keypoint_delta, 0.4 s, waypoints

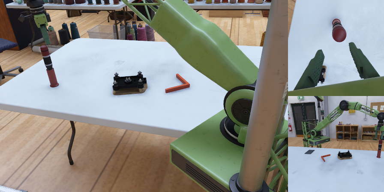R -512 400 1230, 2 100 3, -44 -2 90, 60. Base. Camera 653, -3 52 85, 100 7 0

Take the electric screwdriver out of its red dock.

R477519502495500492494502492 B500500500
